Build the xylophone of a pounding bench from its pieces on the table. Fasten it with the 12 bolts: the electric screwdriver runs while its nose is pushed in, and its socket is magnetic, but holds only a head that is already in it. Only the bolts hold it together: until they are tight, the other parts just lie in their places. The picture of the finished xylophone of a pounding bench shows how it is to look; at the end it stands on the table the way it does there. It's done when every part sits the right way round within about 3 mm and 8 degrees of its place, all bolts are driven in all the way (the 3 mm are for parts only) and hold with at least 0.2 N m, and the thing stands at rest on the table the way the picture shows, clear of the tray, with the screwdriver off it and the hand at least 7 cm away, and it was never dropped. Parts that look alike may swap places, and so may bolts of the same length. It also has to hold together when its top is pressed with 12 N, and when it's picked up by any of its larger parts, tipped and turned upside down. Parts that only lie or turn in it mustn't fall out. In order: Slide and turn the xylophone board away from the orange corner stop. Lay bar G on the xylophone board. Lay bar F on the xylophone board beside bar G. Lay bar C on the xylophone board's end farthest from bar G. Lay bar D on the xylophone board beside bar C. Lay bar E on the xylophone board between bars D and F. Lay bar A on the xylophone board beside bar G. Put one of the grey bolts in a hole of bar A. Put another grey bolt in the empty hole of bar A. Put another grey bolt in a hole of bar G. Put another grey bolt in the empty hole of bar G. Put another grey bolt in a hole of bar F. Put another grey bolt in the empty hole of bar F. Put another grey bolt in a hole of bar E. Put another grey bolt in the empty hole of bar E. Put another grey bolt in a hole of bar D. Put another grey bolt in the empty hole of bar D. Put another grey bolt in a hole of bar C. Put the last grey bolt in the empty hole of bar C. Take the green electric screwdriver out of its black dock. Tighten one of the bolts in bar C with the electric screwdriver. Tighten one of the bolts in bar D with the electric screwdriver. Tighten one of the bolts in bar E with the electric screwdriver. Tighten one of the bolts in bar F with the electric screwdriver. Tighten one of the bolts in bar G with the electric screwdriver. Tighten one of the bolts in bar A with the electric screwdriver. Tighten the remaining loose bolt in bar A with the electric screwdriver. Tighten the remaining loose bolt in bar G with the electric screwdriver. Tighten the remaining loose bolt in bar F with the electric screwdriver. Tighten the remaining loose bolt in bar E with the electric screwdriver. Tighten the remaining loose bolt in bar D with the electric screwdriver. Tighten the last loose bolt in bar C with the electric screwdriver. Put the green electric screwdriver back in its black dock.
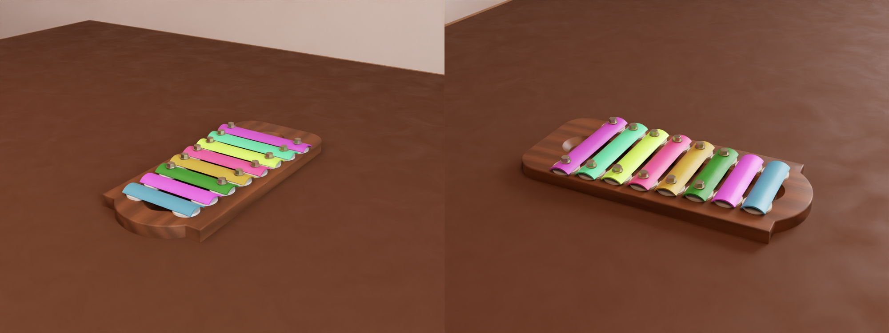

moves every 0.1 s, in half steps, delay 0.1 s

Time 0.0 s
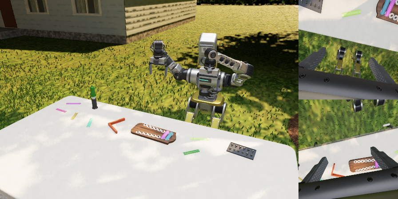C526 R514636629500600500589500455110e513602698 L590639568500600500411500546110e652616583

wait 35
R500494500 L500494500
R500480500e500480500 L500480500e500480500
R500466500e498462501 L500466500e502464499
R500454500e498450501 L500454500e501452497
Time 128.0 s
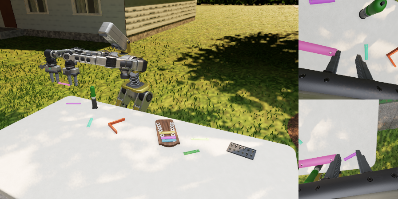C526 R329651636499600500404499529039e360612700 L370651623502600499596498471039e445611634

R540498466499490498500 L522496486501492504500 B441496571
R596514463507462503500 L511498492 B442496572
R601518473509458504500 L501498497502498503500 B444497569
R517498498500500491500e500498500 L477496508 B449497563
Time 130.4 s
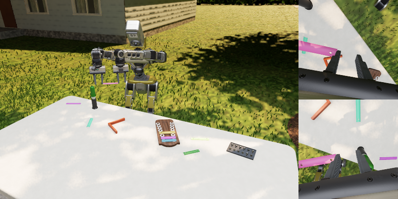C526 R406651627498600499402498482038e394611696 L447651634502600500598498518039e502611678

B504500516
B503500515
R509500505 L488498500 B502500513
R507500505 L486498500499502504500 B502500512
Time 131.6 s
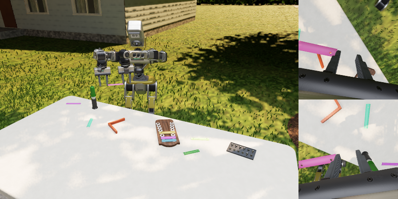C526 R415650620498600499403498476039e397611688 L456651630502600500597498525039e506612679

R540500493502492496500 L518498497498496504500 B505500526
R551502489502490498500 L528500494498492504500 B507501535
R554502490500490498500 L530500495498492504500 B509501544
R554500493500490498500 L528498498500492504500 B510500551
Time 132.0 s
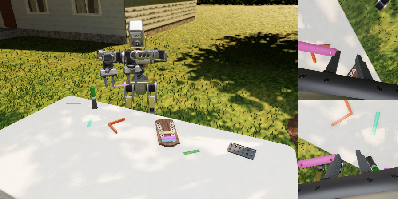C526 R434651611499600499407498464039e414611676 L473651626502600500593498537039e523611679

R550500495502490496500 L526498499500492504500 B511500558
R548500499502490496500 L522498501498494504500 B513501564
R548500503500490498500e556506506 L522498502498494504500 B514501570
R559504514502482500500 L518498503497494504500 B514501574
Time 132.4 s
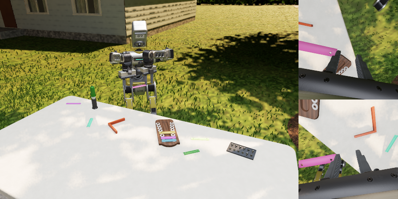C526 R471650601499600498418498443039e445613663 L506651625502600501582498558039e546611686

R610520559506450510500 L512498503 B515501577
R523498513504498495500e498498499 L506498500496498505500 B516501579
R568510554509476499500e516500510 L487496489 B516501579
R563512561506466502500e536504524 L479498489 B515501579
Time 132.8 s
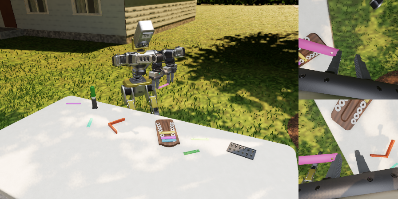C526 R516651601497600497440496420038e478613656 L544651632501600502563498577039e567610700

L487498487490500506500 B515501577
R517526551523496497500e483512481 L461494468487504506500 B496500479
R468526527525506495500 L423494439486514507500
R433500505517510487500 L382494429488520504500
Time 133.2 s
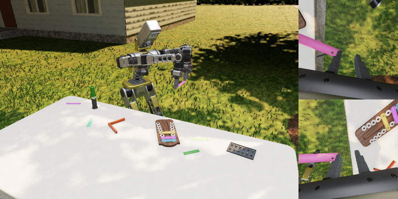C526 R530658608487599498455492411035e474616651 L557651636502600504557496582035e565610700

R506490514508500493500 L476504485495502502492
R583500532505486498500 L567510523497488505500
R568498533502486501500 L557502530498490504500
R524496515 L514498512
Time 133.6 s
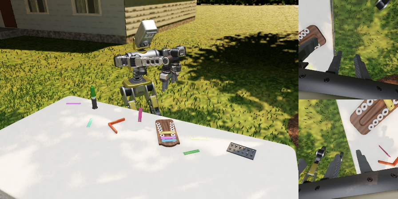C526 R530656611493600504455501411040e481616656 L549651633500600499560501580032e568610702

R506500501
L498502499
Re492498494
R502498501e494498494
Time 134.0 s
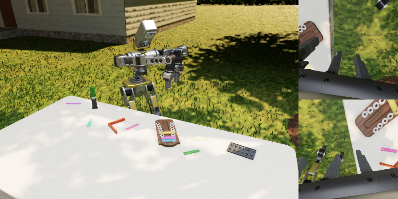C526 R531656612493600504456501410040e483616658 L549651633500600499559501581032e569610702

Re500500500 L496500498501500498500
Re501502503
Re501500503
Re501500503
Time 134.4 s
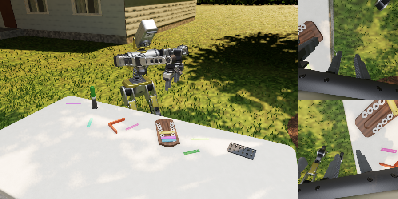C526 R531656612493600504457501410040e483616657 L549650633500600499558501581032e569610702

Re501500503
Re501500503
Re501500503
hold
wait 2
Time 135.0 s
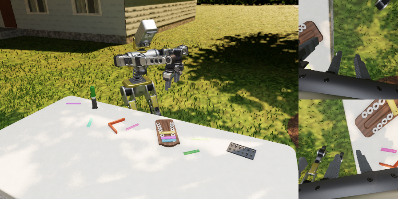C526 R531656612493600504457501410040e483616657 L549650633500600499558501581032e569610702

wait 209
L498502499500500500508
R500504504 L498504504
R493506510498500499500 L499506511
R480512517 L499512520503502499500
R469516524498500499500 L500520530
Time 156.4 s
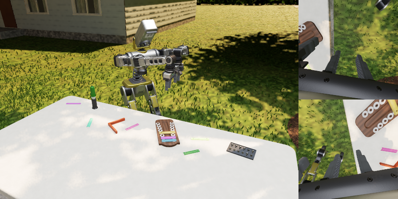C526 R530657613494600504457501410040e473618649 L549651635500600498558501581040e572610704

R466518530498500499500 L502524535
R461520536499498497500 L503526542
R449524545497498496500e409508467 L505536559
R436530557497500496500 L505544575
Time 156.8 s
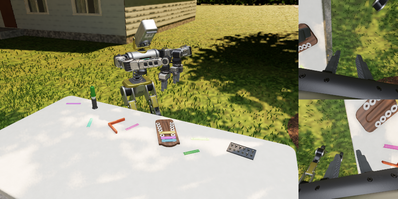C526 R521662620496600502457500410040e454621640 L549657643500600499559501581040e581613710

R428532564499500497500 L504548582
R424534566500500496500 L500548581503500499500
R430534560500500496500 L499548574
R441530552499500497500 L499542563
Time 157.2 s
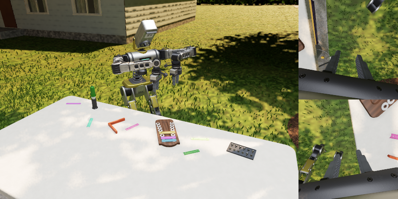C526 R505669634499600500457499410040e433626637 L550668661501600500559500581040e592617722

R461520536 L502528539
R479510518 L501514519502500501500
R492504507 L499506506
hold
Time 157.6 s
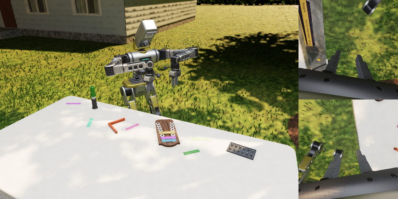C526 R498673641500600499457499410040e427627637 L550673669501600500559500581040e595619725

R500500500500500500500
R501500498
hold
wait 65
R498500499 B502500498
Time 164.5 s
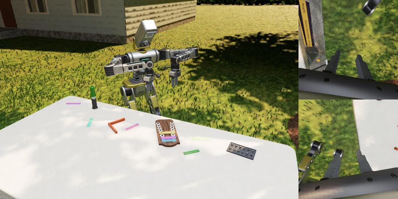C526 R498673641500600499457499410040e427627637 L550673669500600500559499581040e595619725

R494500499500502500500 L496500498 B510500490
R484502496500504500500 L488500489500504500500 B523500479
R474502493501506498500 L480502478500508500500 B536499467
R468502493501508498500 L477502475502510501500 B547498457
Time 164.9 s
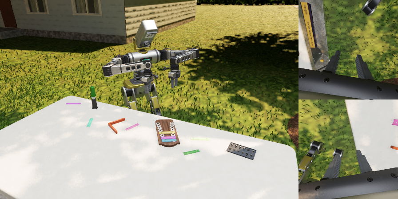C526 R492672631500600499449499414040e421628633 L546673655500600500566500575040e595619707

R467502496500510500500 L474500479500510500500 B555497450
R474502500502508501500 L478500485500508500500 B559497445
R481500499502506501500 L483500487 B561497443
R487500500 L489500494500502500500 B560497444
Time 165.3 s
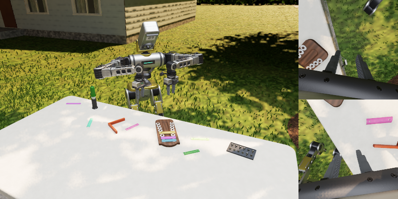C526 R477673607500600499431500427040e407628623 L535673618500600501581499559040e592619661

R496500501 L496500499 B556497448
R506500501 L503500503 B549498455
R514498499500496500500e514492492 L513498506500496500500 B539498464
R521498495500494500500 L521498509500494500500 B527499474
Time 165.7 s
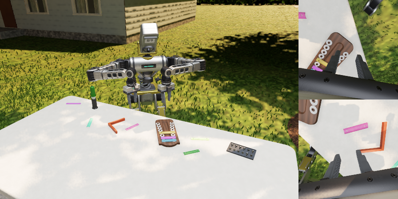C526 R467673588500600500422500437040e400627613 L525673591501600501588499548040e588619626

R527500495498492500500 L527500511498492500500 B514500486
R533500495498490502500 L533500513498490500500
R533498495500490502500 L533498513500490500500
R522498496500494500500 L521498508500494500500
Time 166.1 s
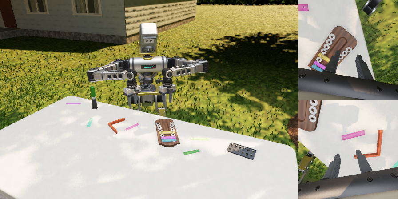C526 R471673584499600499425499434040e404627608 L530673589501600500586499551040e593619623

R510500497 L510500503
R504500498
hold
L500500500
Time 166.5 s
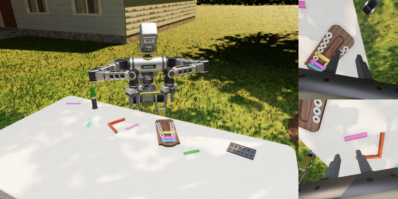C526 R472673584500600499425499433040e405627608 L531673590501600500585499552040e594619624

R500500500
hold
R500500500500498500500
R500500500500500500500
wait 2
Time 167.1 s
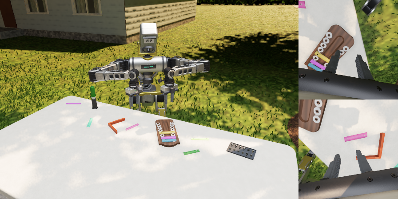C526 R472673583500600499425499433040e405627607 L531673590501600500585499552040e594619624

hold
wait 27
R496506496 L492504501
R491514489500500500482 L480512502500498500500
R476534478 L458526502500496500500
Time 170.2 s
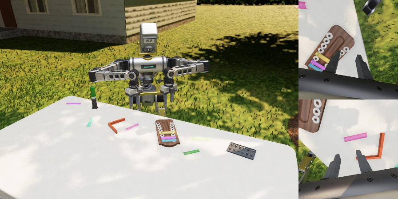C526 R472674582500600499426499433023e405628608 L529674590501600500585499553040e593619623

R461554466 L436538502500494500500
R452568457 L419548502500492500500
R448574453500502500500 L413554502500492500500
R448576451 L409558503500492502500
